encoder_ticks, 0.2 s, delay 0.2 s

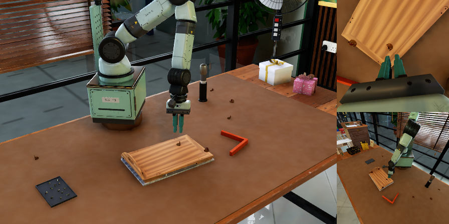R joints -6 48 -30 136 -76 -12 -29, 297 -188 79, 0 -19 -98, -100 0 0, 13. Camera 485 -1601 875, -14 88 -45, 99 15 -2
1985,2597,1708,3595,1182,1915,1720,13

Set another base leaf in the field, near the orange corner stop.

2067,2588,1728,3572,990,1834,1699,13
